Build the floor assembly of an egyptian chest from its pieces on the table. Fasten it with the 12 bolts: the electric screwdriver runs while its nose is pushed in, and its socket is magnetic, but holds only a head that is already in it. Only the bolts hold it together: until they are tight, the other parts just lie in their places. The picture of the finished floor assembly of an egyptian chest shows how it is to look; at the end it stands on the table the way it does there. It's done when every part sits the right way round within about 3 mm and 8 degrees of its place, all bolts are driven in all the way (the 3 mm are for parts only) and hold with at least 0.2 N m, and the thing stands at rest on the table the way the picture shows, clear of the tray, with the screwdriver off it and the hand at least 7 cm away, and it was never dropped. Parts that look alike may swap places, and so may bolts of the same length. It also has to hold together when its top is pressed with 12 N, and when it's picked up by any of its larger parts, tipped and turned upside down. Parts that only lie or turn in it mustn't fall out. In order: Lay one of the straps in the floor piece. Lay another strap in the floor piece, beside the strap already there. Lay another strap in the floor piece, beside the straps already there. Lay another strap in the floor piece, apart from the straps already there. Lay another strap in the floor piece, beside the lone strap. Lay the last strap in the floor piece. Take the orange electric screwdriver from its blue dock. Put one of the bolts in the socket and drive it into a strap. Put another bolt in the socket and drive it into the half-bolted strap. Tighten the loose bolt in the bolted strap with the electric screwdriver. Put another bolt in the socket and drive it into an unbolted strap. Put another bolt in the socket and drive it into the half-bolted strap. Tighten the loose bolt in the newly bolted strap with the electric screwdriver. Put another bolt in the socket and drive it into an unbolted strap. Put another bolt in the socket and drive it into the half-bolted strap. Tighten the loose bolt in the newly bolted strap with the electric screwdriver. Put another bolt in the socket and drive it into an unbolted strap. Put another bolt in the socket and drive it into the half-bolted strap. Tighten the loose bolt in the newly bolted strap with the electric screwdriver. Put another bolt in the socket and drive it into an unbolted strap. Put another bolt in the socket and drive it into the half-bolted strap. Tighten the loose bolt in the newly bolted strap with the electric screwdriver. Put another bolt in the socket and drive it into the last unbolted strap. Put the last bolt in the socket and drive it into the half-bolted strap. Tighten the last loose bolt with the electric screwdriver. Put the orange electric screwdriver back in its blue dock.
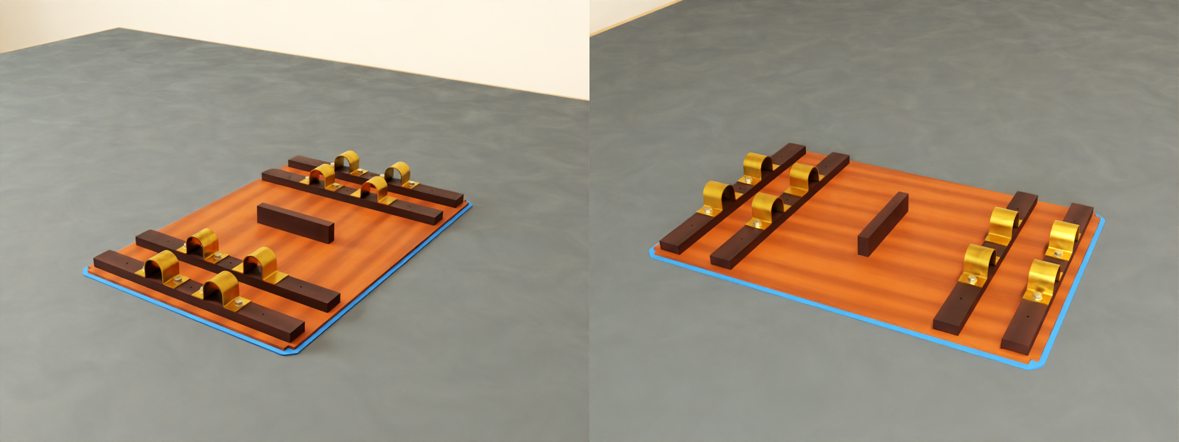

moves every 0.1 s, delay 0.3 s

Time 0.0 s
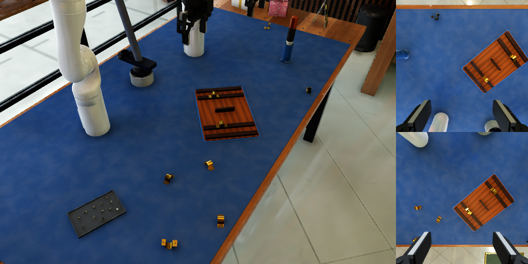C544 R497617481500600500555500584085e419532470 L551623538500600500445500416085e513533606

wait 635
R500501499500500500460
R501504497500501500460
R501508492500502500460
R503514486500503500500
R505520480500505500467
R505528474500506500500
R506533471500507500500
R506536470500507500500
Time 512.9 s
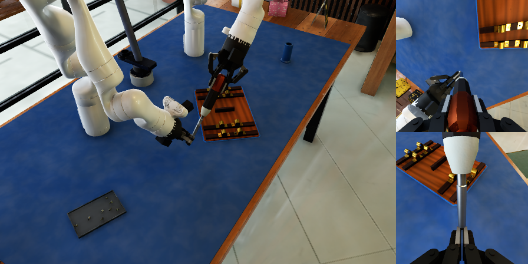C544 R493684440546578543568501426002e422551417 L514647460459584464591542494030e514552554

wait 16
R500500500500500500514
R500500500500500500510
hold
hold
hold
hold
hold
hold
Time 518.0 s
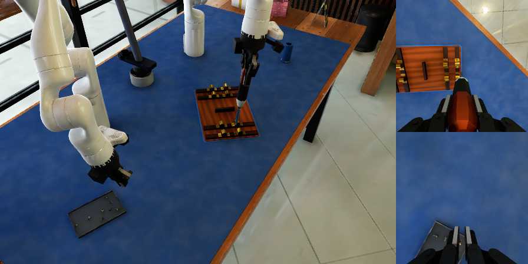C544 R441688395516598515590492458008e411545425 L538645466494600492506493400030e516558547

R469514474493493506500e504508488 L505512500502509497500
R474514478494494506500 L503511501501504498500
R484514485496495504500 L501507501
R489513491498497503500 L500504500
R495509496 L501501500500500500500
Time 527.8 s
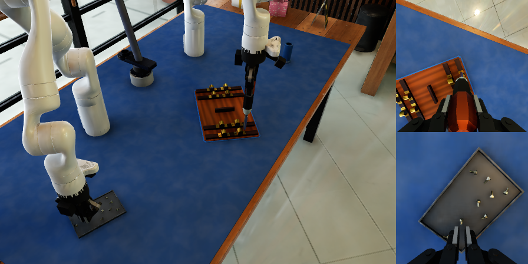C544 R419700376500600500597500476008e411552414 L542655467502600498477499403030e516562543

R499507500 L500505500
R499505500 L500504500
L500503500
R500502500499500500497 L500502500
L500501500
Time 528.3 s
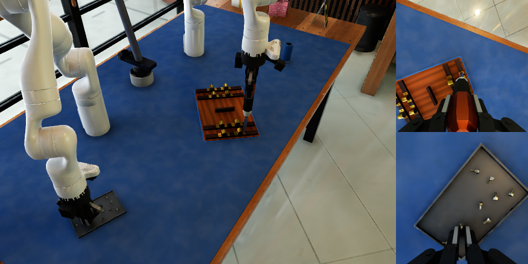C544 R419704376500600500597500476008e411554412 L542658467502600498477499403030e517563542

hold
L500500500
hold
hold
hold
hold
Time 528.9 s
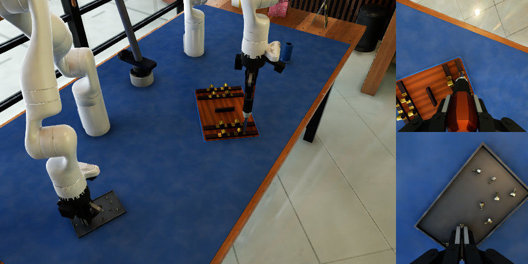C544 R419704376500600499597500476002e411554412 L542660467502600498477499403030e517563542

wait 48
R501499500
R501495500
R501490500
R501488500
R501492500
hold
R500499500
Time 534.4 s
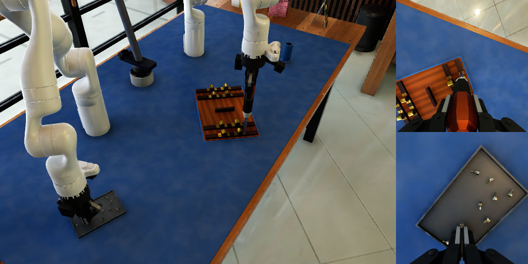C544 R419702376500600499597500476002e411552413 L542660467502600498477499403030e517563542

hold
hold
hold
hold
hold
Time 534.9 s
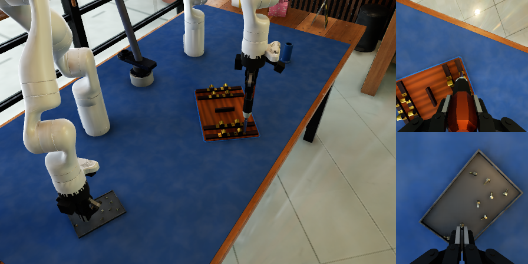C544 R419700376500600499597500476002e411551415 L542660467502600498477499403030e517563542

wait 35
L499499500
L499500500
L499501500
L500501500
L500501500
hold
hold
hold
hold
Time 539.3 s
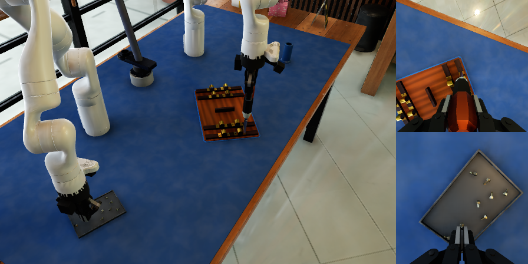C544 R419700376500600499597500476002e411551415 L542660467502600498477498403030e517563542

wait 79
R501498501501500500500 L500502500
R504494503501501499500 L500503500
R510490507502502498500 L500504501
R515487513503504497500 L500505501
R523485518505505496500 L500505501
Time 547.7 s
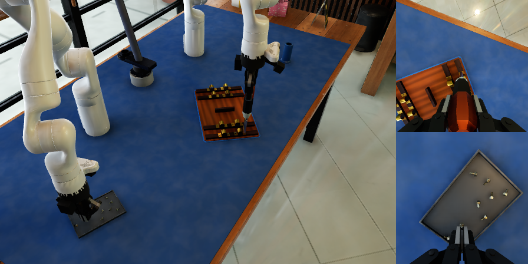C544 R419699376500600500597500476002e411551415 L542660467502600498477498403030e517563542

R529483523506507494500 L500505500
R535484527507508493500 L500506500
R536485530508509493500
R538487531509508493500e504495509 L500506500
R538489532509509493500
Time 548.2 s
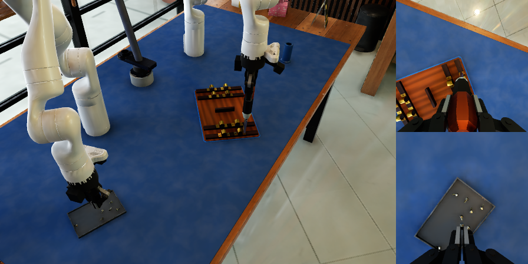C544 R429692384506600506595496468002e410547421 L542661467502600498477498403030e517563542

R539491532509509493500
R539492531510508493500 L500505500
R539493530510508493500
R538495530510509494500
R537496531510509494500 L500505500
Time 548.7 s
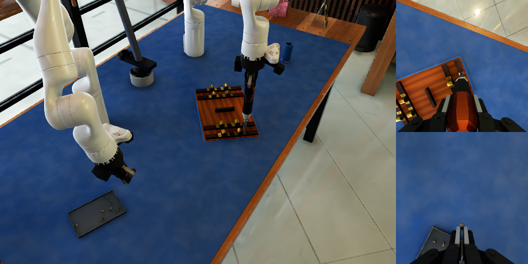C544 R449686401520596518587491452002e412544426 L542661467502600498477499403030e517563542

R536497531510508494500
R537499531511508494500
R538501531511508495500e509509487 L500506501
R536502530510507495500
R534502529509506495500
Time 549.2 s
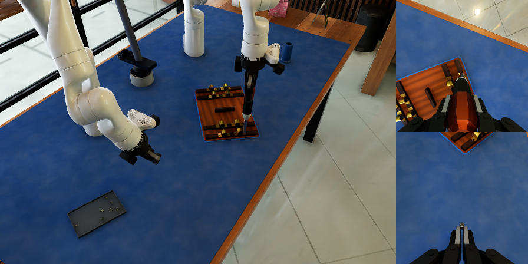C544 R468683417533589531578493438002e414545424 L542661467502600498477499403030e517563542

R529502526508506496500
R525503524506504497500 L500505500
R518503519504503498500
R513502514
R508501509501501499500
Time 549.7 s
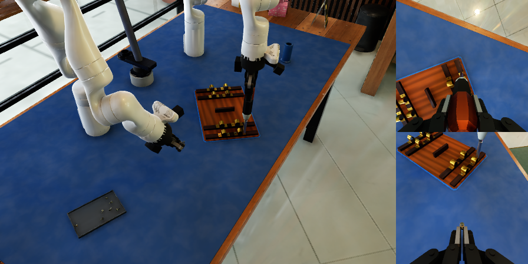C544 R487683433544580541570499428002e419550418 L542661467502600498477498403030e517563542

R505500507
hold
hold
hold
hold
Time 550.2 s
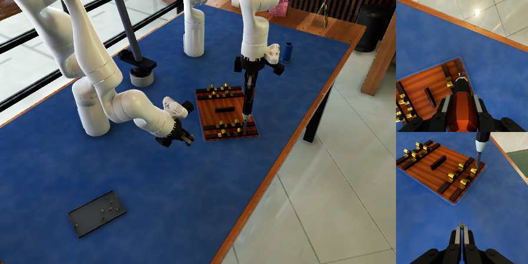C544 R493684440546578543567501426002e421552415 L542661467502600498477499403030e517563542

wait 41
L500504500
L499502500
L498499501
L501500503498500502500
L506501505496500506500
